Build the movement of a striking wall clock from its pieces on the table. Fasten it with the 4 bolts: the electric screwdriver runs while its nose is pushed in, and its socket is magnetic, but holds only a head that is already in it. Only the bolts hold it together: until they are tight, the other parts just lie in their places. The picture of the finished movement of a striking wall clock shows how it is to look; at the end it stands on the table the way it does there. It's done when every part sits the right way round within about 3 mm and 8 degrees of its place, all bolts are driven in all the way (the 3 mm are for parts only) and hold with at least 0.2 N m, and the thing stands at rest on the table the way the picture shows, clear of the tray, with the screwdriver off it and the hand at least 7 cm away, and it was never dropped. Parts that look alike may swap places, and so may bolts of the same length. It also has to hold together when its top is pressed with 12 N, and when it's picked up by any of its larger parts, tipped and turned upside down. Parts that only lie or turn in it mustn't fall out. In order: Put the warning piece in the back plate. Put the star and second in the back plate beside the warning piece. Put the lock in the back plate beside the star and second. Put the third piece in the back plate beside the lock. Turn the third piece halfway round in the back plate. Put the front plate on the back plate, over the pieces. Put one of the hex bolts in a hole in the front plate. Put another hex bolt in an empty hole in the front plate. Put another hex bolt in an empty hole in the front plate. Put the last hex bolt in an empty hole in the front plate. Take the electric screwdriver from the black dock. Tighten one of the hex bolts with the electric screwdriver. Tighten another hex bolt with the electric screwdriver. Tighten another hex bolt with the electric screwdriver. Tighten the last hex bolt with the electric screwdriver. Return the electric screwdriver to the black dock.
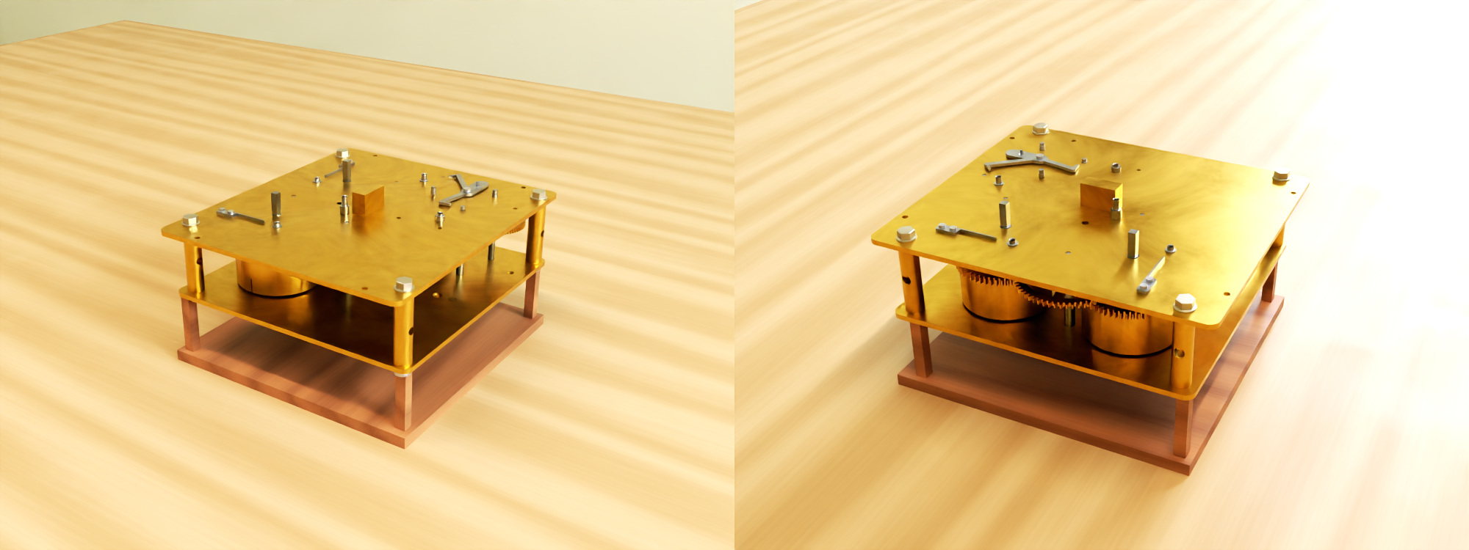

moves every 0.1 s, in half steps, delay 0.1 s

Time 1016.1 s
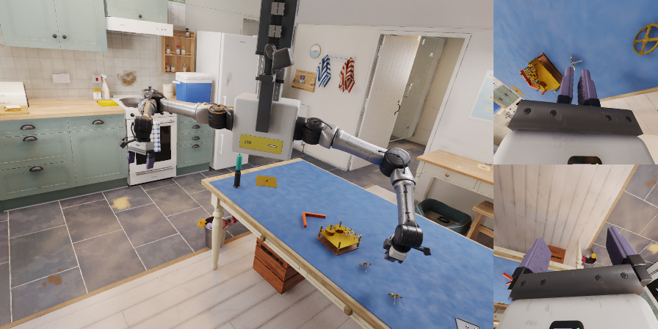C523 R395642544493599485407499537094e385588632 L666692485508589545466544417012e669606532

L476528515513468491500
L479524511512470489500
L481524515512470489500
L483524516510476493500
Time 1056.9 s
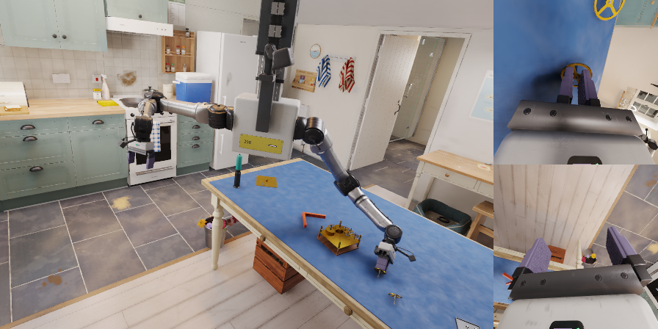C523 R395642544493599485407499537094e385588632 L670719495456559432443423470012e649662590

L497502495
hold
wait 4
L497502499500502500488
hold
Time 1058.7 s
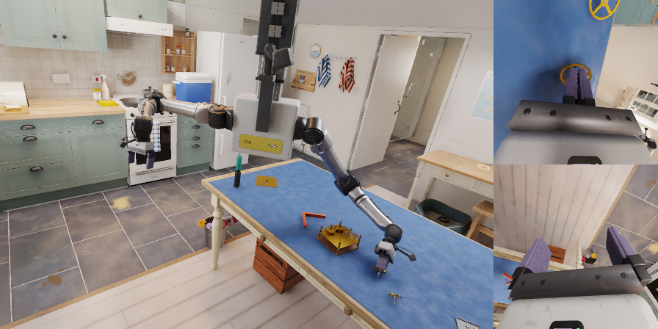C523 R395642544493599485407499537094e385588632 L670715495456560433443424470002e650661592

L503458505510500493500
L503468505521500484500e544452520
L503472505528500481500
L505468504532500479500
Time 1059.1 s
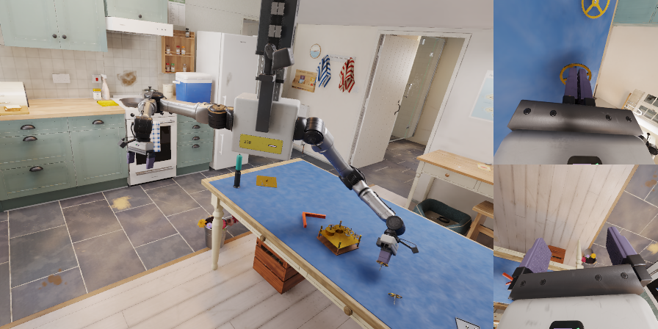C523 R395642544493599485407499537094e385588632 L670708496461570440437432462002e656655595

L505466506532500479500
L505466506532500479500
L506464508532500479500
L505462506532500479500
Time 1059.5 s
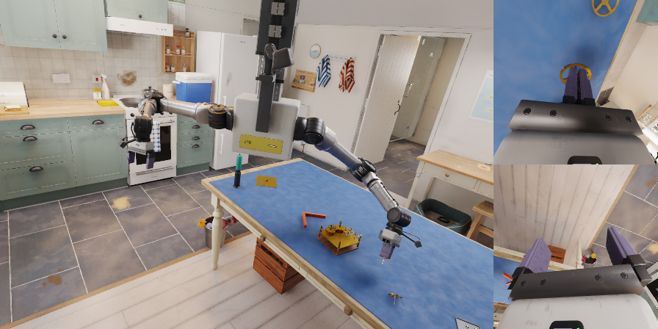C523 R395642544493599485407499537094e385588632 L671700497475589462427457447002e669638593

L505464506530500480500
L504468507532500479500
L504470507530500480500
L505470504528500481500
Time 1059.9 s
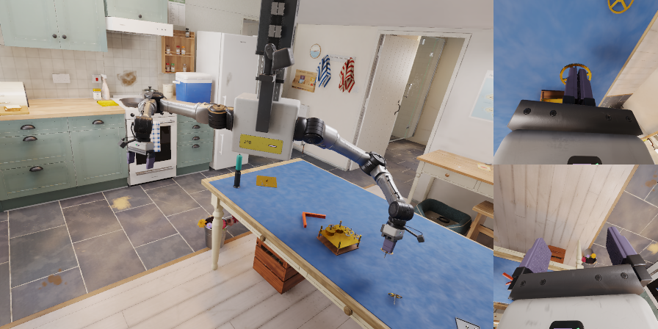C523 R395642544493599485407499537094e385588632 L672693499488597481423479440002e674629588

L507474510526500484500
L511480517520500487500
L511488517514500493500
L505494509507500496500
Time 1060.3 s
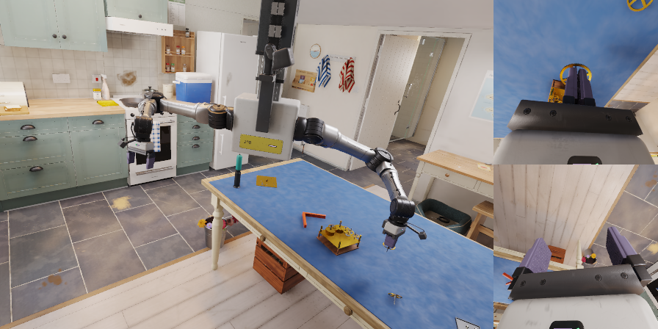C523 R395642544493599485407499537094e385588632 L674688502500600498422499438002e678621581

hold
hold
hold
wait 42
B498498501
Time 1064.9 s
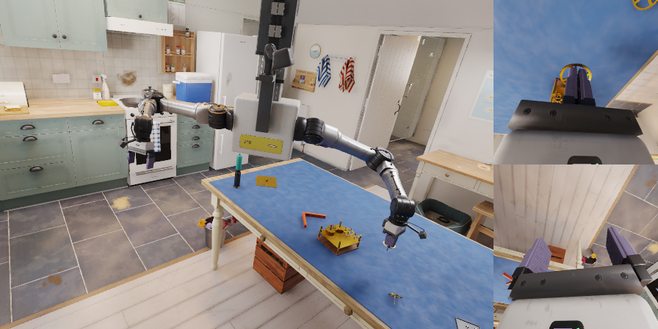C523 R395642544493599485407499537094e385588632 L674688502500600499422500438002e678620581

B491489507
B481477515
B472468521
B469465523
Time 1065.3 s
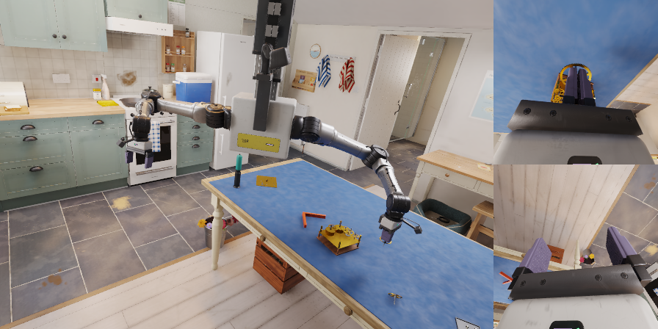C523 R390642547494599485406499533094e377588635 L671688516500600499424500435002e672620595

B472469522
B479479515
B490491507
hold
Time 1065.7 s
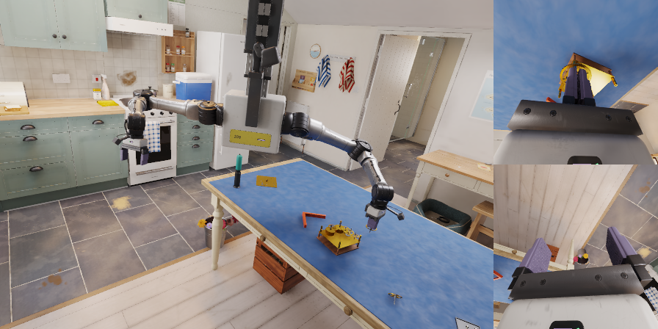C523 R385642552494599485404499529094e368588639 L667688535500600499427500432002e664620613

hold
hold
hold
hold
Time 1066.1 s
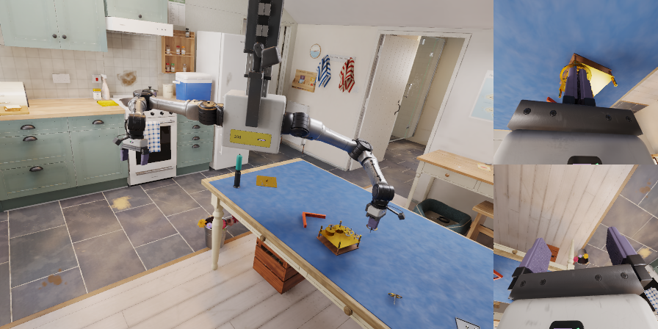C523 R385642551494599484404499529094e368588638 L668688533500600499427500432002e665620612

hold
hold
hold
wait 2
L494500501500504500500
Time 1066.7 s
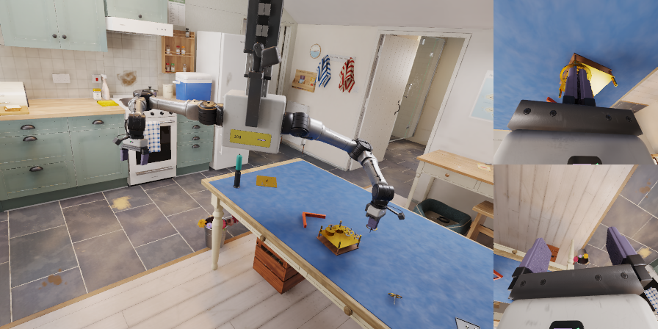C523 R385642551494599484404499529094e368588638 L667688533500600499427500432002e665620612

L480500504504512498500
L462502509506520499500
L449502511508526498500
L441502513508532498500
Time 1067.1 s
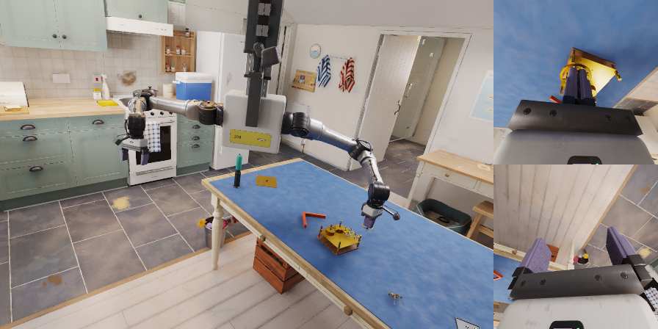C523 R385642551494599484404499529094e368588638 L660688535502600503418503442002e665619612

L440506511510534497500
L447518510510530497500
L456536507505526497500e506482465
L471546506504518498500
